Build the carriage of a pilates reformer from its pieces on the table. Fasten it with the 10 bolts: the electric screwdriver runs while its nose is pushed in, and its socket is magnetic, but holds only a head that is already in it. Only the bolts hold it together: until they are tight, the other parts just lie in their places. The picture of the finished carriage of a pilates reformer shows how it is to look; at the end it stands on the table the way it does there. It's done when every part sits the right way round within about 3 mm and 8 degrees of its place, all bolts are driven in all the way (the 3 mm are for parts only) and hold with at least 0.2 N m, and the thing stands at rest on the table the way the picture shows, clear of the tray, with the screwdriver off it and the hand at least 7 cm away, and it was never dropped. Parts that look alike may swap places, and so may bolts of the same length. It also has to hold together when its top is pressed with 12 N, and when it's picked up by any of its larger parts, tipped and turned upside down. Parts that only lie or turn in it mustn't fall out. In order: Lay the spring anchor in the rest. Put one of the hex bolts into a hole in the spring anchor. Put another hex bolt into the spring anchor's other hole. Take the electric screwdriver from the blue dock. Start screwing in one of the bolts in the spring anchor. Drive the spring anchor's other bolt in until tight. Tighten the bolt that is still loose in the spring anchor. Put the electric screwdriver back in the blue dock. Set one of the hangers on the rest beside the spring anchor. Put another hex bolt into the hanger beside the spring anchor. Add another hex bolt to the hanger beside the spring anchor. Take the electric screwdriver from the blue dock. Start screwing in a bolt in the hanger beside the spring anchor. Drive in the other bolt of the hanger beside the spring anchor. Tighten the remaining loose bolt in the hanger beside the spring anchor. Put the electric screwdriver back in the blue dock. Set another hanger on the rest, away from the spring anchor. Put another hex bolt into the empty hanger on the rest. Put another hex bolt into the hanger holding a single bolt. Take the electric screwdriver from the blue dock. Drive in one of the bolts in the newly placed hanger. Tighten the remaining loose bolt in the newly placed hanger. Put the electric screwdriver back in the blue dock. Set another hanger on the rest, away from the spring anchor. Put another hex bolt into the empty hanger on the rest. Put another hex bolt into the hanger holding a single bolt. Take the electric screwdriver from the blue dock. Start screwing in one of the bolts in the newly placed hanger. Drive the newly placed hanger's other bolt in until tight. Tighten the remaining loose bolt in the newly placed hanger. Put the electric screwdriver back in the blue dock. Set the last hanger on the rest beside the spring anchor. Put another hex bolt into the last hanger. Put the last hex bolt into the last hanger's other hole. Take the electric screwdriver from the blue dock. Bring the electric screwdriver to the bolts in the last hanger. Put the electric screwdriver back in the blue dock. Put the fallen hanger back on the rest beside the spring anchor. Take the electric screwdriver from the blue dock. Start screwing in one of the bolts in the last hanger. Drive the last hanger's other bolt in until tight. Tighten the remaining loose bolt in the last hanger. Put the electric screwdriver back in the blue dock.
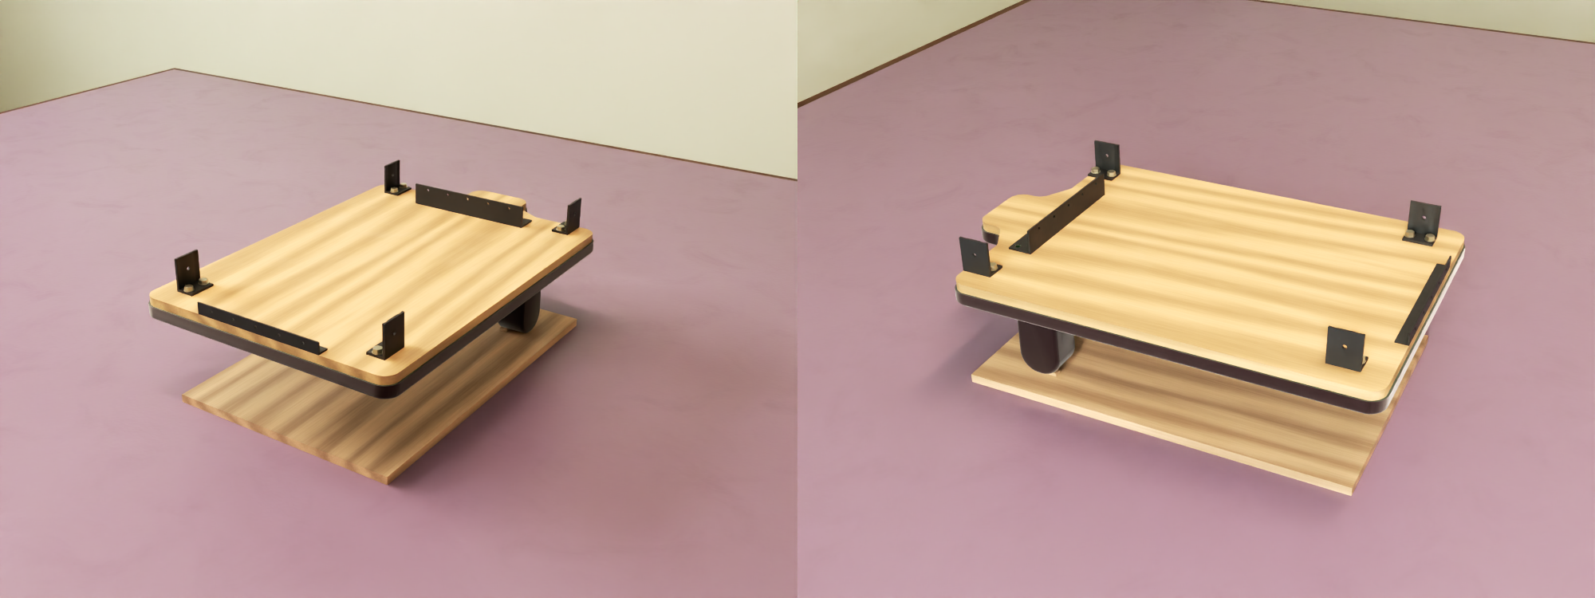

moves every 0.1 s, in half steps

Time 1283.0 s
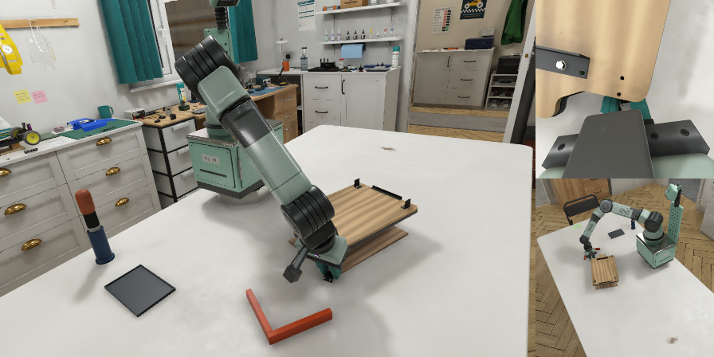C525 R525628399526590536581500442019e469517417

hold
hold
hold
hold
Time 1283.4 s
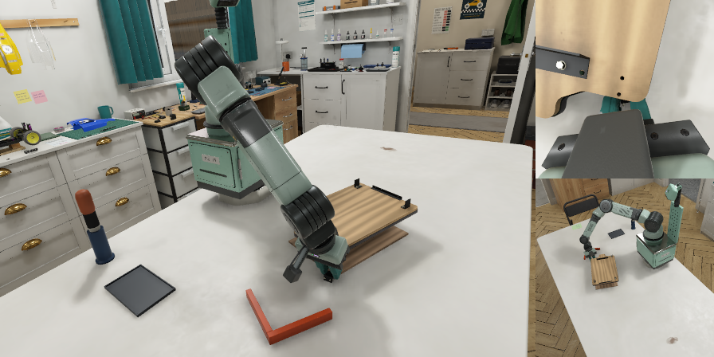C525 R525628399526590536581500442019e469517417

hold
hold
hold
hold
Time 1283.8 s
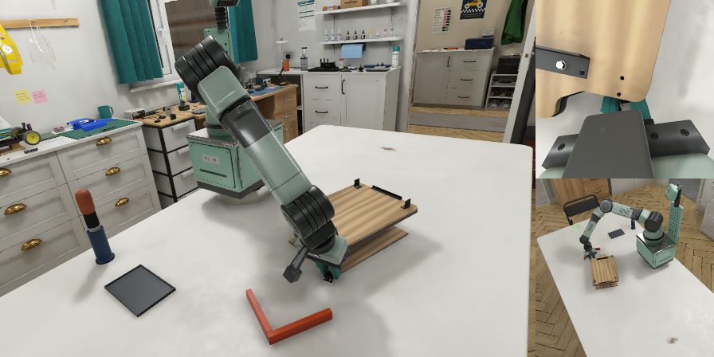C525 R525628399526590536581500442019e469517417

hold
hold
hold
hold
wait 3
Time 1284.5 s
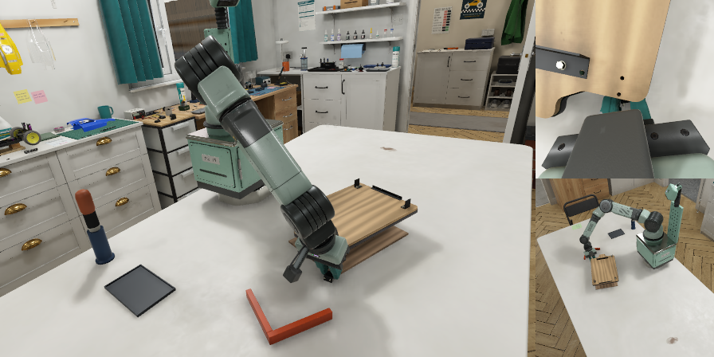C525 R525628399526590536581500442019e469517417

hold
hold
hold
hold
R500498500507500495500
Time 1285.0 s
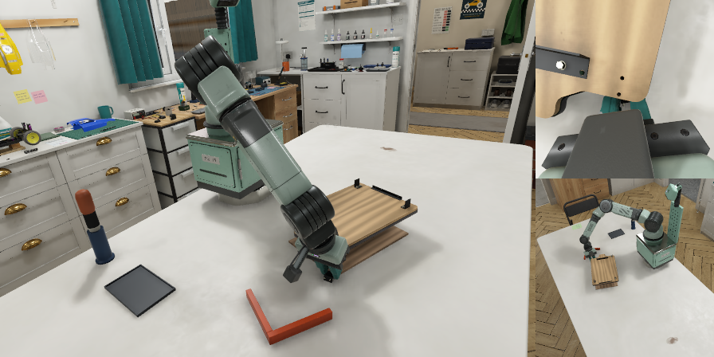C525 R525628399526590536581500442019e469517417

R500496500517500488500
R498494500526500482500
R498492500528500481500
R496490498528500481500
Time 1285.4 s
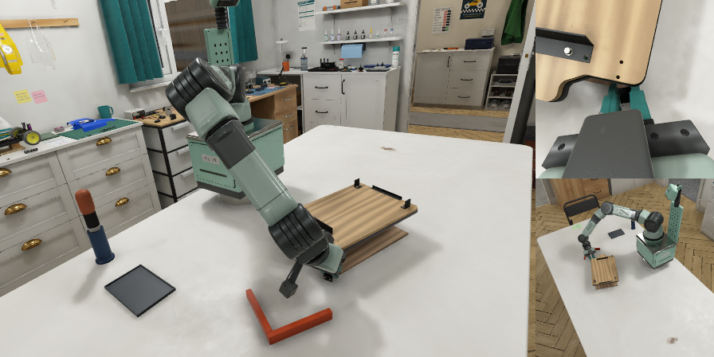C525 R525626398537578551581500442019e463526416

R498488496526500482500
R497480492524500484500
R491470489524500484500
R486458481521500486500
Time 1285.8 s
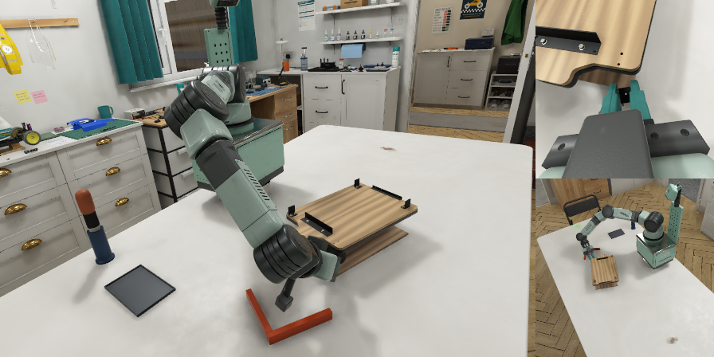C525 R524622397544565562581500442019e460536415

R481448472519500488500
R481438472515500489500
R482436478511500493500
R489444485506500497500
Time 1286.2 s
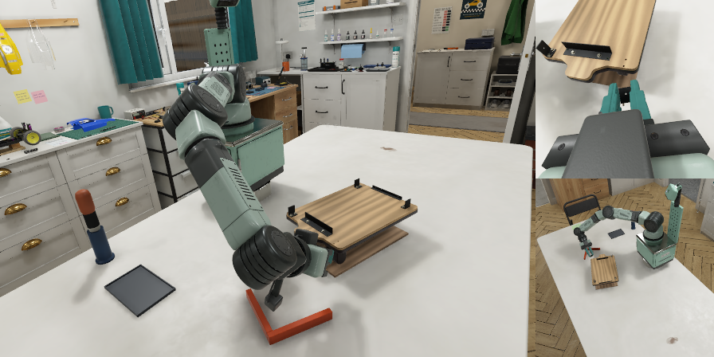C525 R519608391549554568581500442019e459538415

R497458490
R500478496
R500490498
hold
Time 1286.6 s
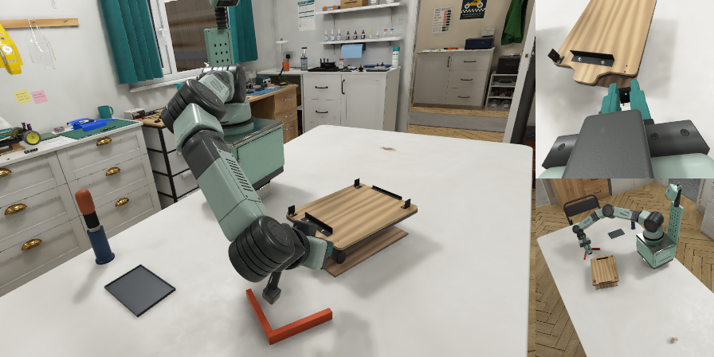C525 R519604390549553569581500442019e459535415

hold
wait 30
R503490510500498500500
R508472525498494500500
R514458548498488500500
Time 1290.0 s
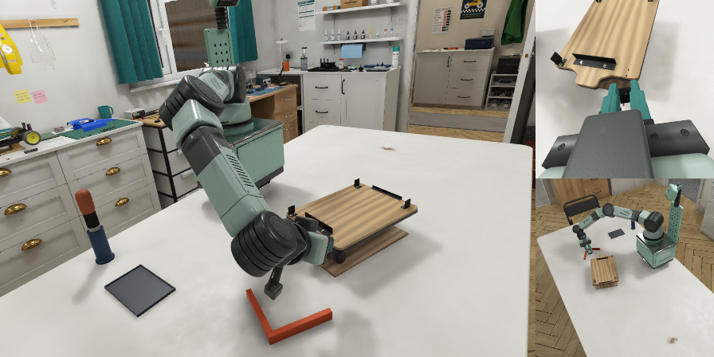C525 R520602393548553570582500443019e458532415

R521460570496482502500
R530468589496478502500
R531478595496476502500
R533484598496476504500
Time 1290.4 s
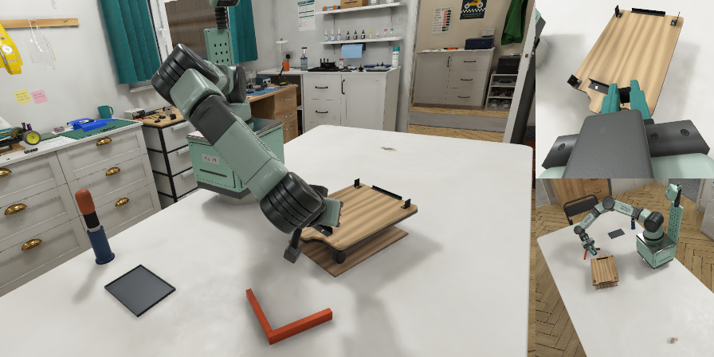C525 R526595410537556574590499456019e458518417

R535490598496476504500
R533494596496476502500
R535498598496476502500
R533502596496476502500
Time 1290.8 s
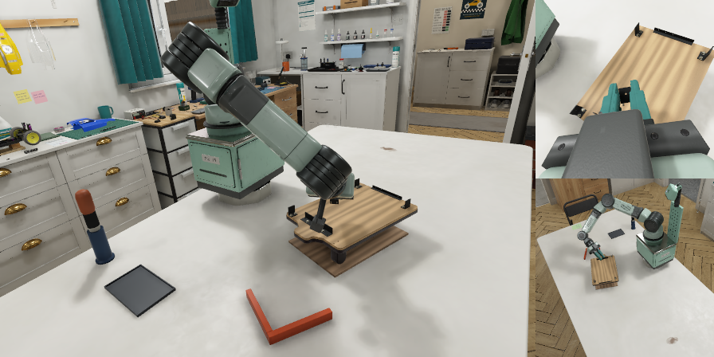C525 R533594430522559577596500472019e464510419

R537504596496476500500
R535506592494478499500
R528506581494480501500
R522506566496484502500
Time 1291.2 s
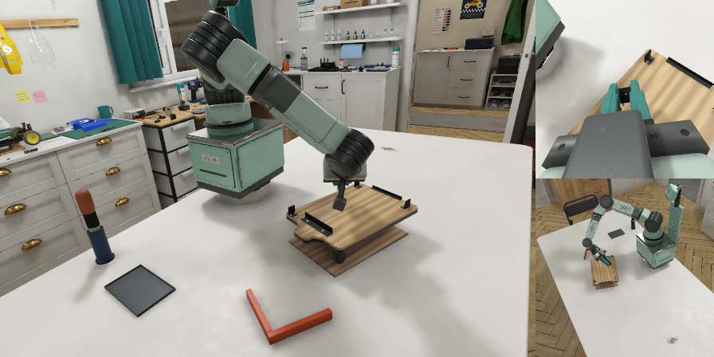C525 R540595448510562578599500487019e474507421

R515510550498488500500
R507508527500494500500
R503504510500498500500
hold
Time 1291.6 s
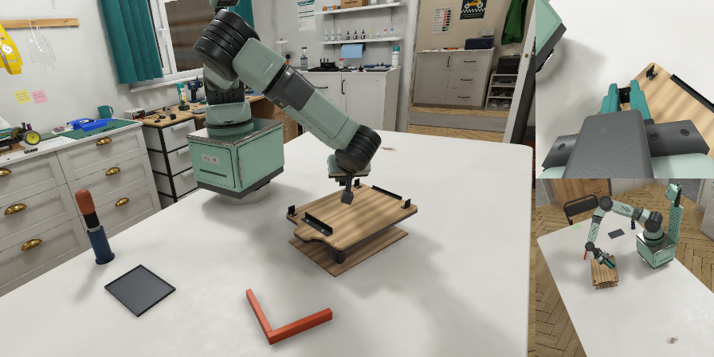C525 R543596457504563577600500494019e479507421

hold
hold
R500500500
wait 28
R500502500498500500500
R500516502488500501500
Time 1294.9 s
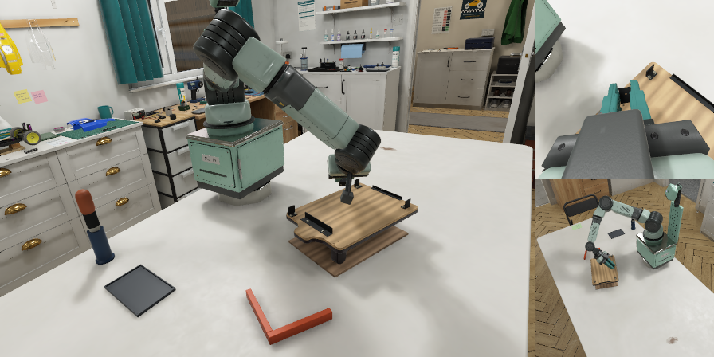C525 R543597457504564576600500494019e479506421

R500530504476498502500
R500534504466498501500
R498530502462500500500
R500524502462500500500
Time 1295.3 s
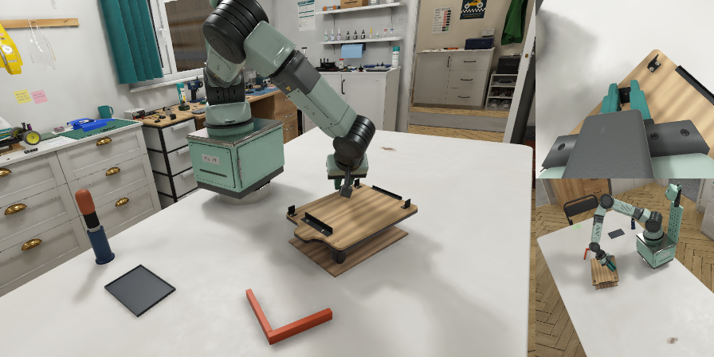C525 R543604457503581559600500495019e484499425

R500520502462500502500
R500516502460500502500
R500512502460500500500
R500510500466500501500
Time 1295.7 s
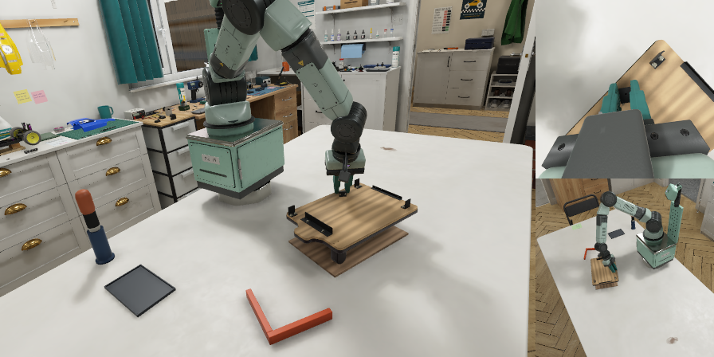C525 R543607458502594534600500495019e493487435

R500508500472500501500
R500504500478500502500
R500502500486500501500
hold
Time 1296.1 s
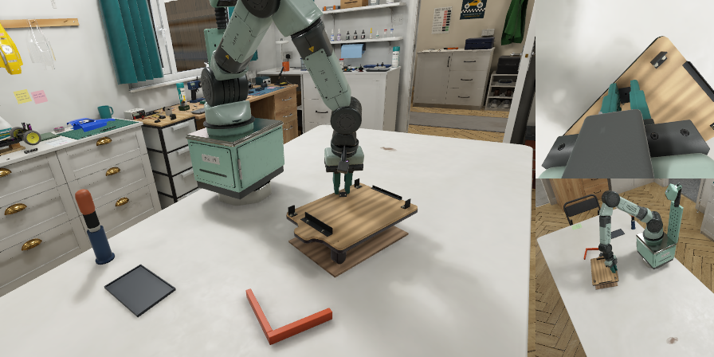C525 R543608458501598521600500495019e501480445

R500502500498500500515
R500500500500500500510
hold
R500500500
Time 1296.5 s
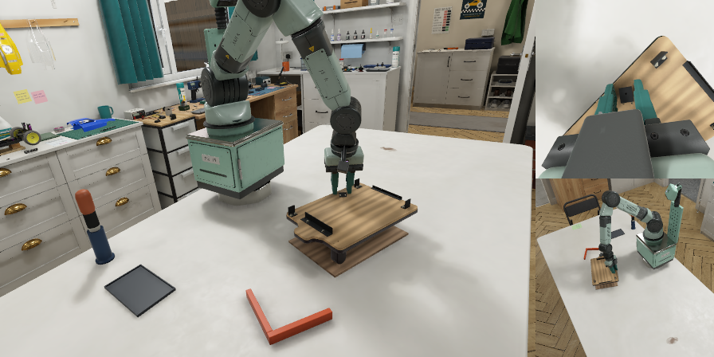C525 R543608458501598521600500495029e502480445

hold
R500494500
R500488500
R500480500
R500476500
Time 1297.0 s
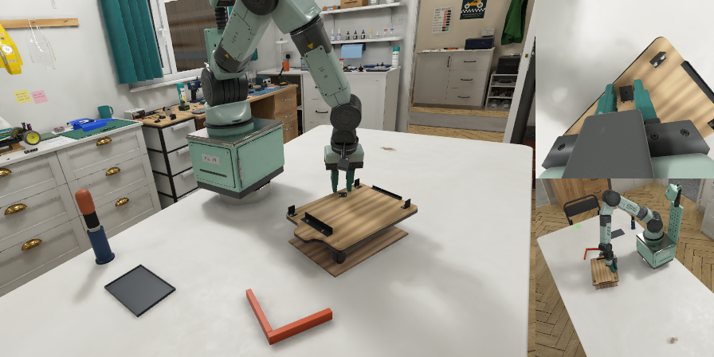C525 R543606458501598521600500495029e500478446

R500484500
R500494500
hold
hold
Re489508487
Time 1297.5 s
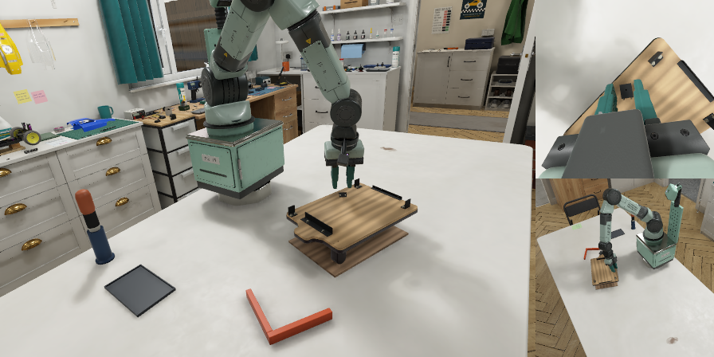C525 R543604458501598521600500495029e499477446

hold
hold
hold
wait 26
R500498500500506500500
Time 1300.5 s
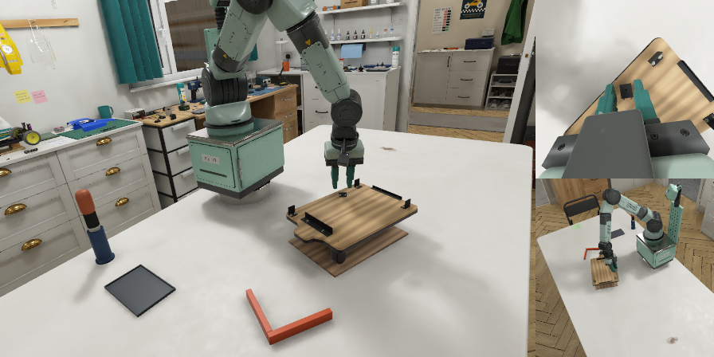C525 R543604458501598521600500494029e498478445

R500496500500516500500
R500494498500528500500
R500494498500534500500
R498496498500538500500
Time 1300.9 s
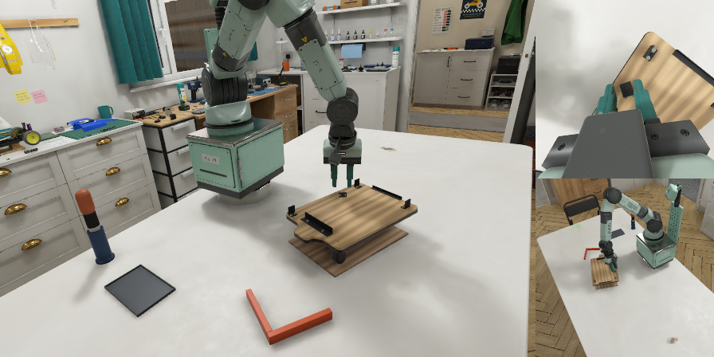C525 R543603458506598520597500474029e497476446

R498498498500540500500
R500498500500540500500
R502498500500538500500
R502500500500538500500
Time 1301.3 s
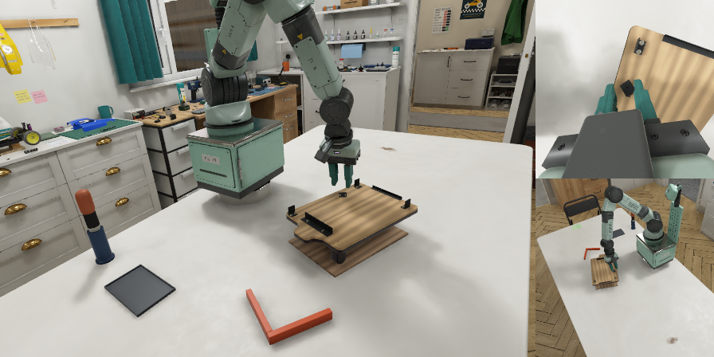C525 R543602457511598518587500451029e498473449

R500500498500538500500
R500500498500538500500
R500498498500538500500
R498498500500538500500
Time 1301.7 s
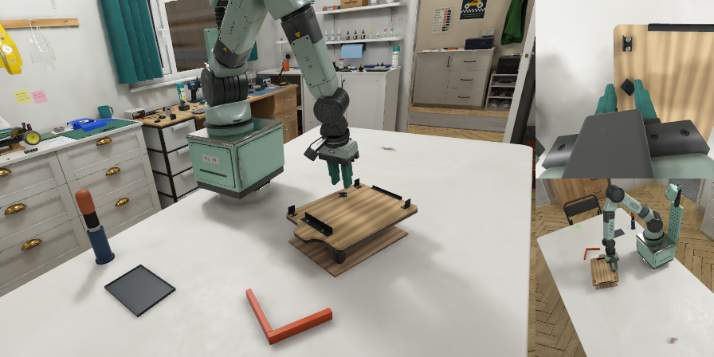C525 R543602457516598514567500426029e499471452

R498498500500538500500
R500500500500538500500
R500500498500538500500
R500500498500538500500
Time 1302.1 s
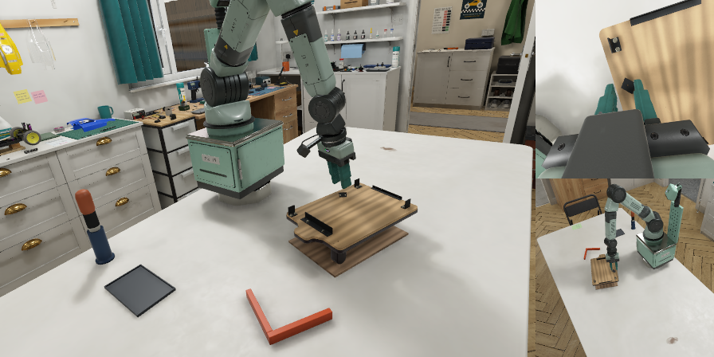C525 R543602457519598509544500410029e501469456

R500500498500538500500
R500500500500538500500
R500500498500540500500
R500500498500540500500
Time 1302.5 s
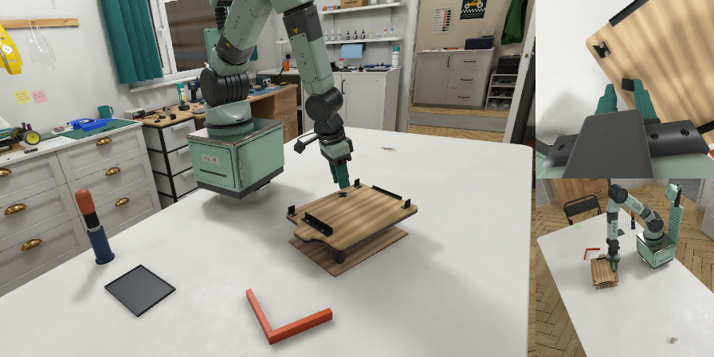C525 R543602456521598504516500401029e503468459

R500500500500538500500
R500500500500538500500
R500500498500538500500
R500500498500538500500
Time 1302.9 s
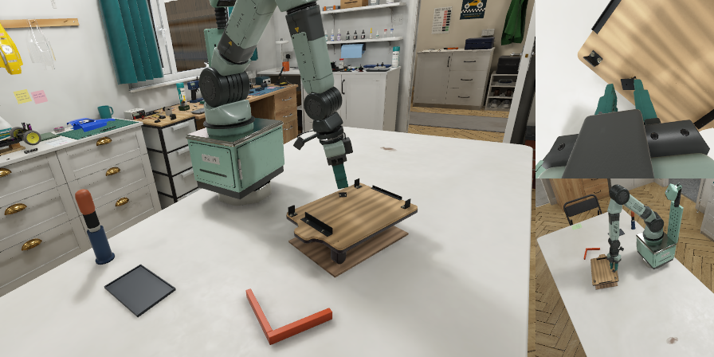C525 R543602456521598498488500401029e506467464

R500500498500538500500
R500500498500538500500
R500500498500538500500
R500500500498540498500
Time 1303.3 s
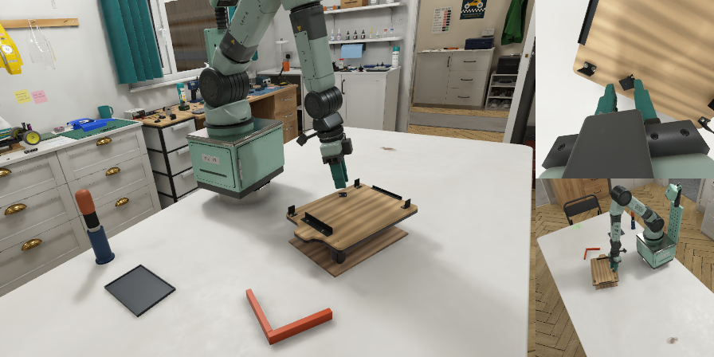C525 R543602456520598492461501408029e510466468

R500498500498538498500
R500498500498538498500
R500500498496538496500
R498502498496538496500
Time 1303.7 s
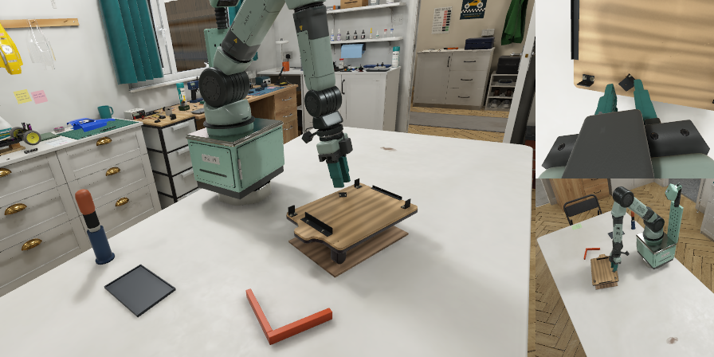C525 R543602456519597484437500423029e513466473

R498502498496538496500
R500500498496538496500
R500500500494538495500
R500500500494538497500
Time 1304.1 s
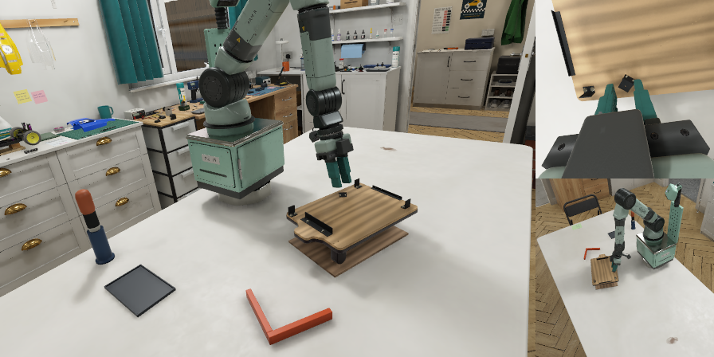C525 R542602455517596476418500443029e516466477

R500500500496538498500
R502500498496538498500e521504534
R500500498494538497500
R500500498494538497500
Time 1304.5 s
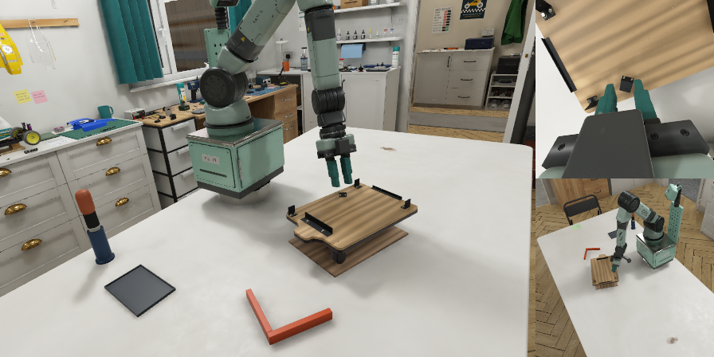C525 R543602455511595469405501468029e521467485

R500500498494538499500
R500500500496536500500
R500500500496530500500
R500502498494528499500e514510523
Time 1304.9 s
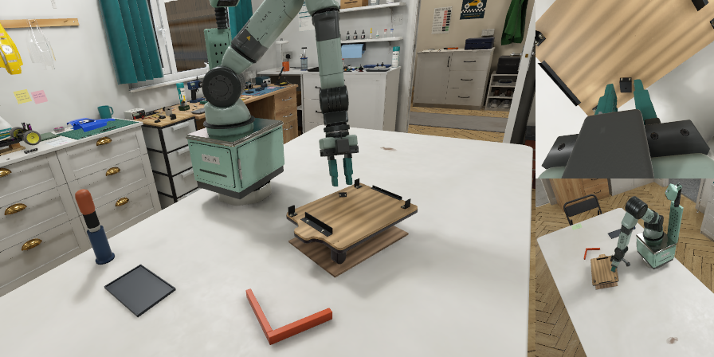C525 R542602455504594465400500490029e528470499

R502502498488524499500
R498500496482522500500
R500502496474512501500e523522534
R499504492470506501500
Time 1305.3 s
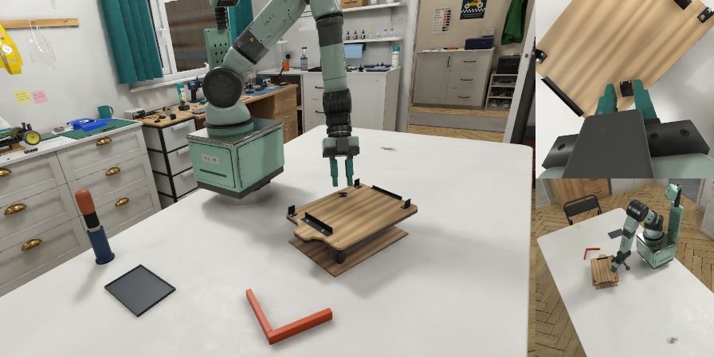C525 R543603454497587451400500505029e530473502

R501504494474502500500
R500502496482500500500
R500500498490500501500
hold
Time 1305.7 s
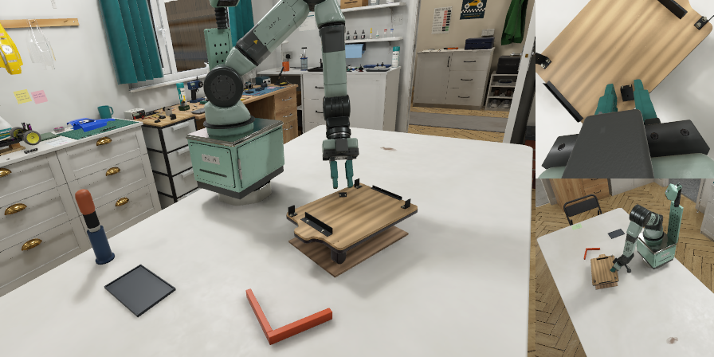C525 R543603453497581442400500506029e534477508

hold
hold
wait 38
R498500500494498499500
R498500500482498500500
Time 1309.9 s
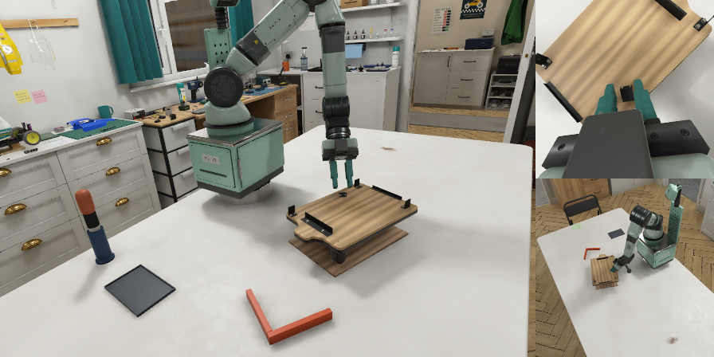C525 R542603453497579439400500505029e535478509

R498502500472498501500
R500502502466500503500
R500502502464500503500
R500502504462500500500
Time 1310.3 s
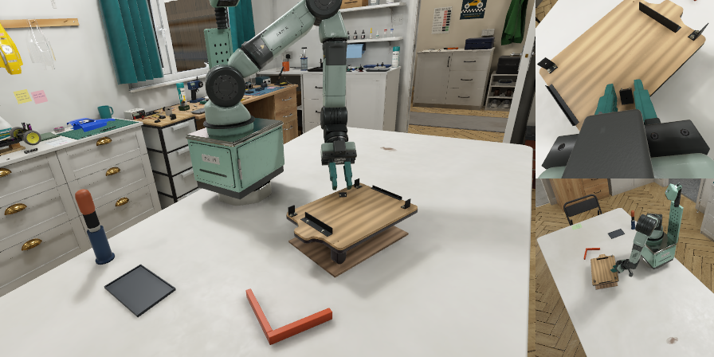C525 R542603453496564424400500505029e541487519

R500504504460500500500
R502504504462500500500
R502504504462500502500
R500504504462500502500
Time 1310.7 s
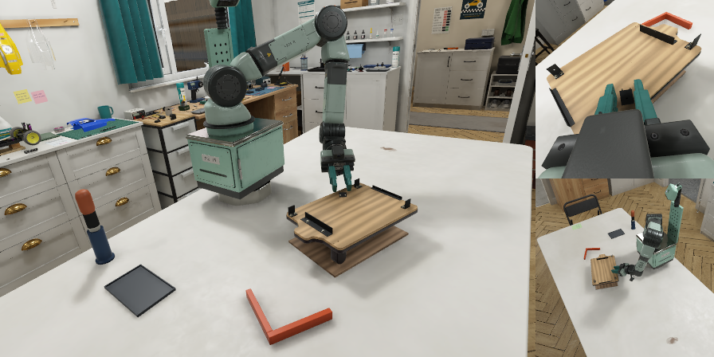C525 R542604454495540409400500505029e546502531

R499504506464500501500
R499504506464500501500
R500502504470500501500
R500502504476500502500
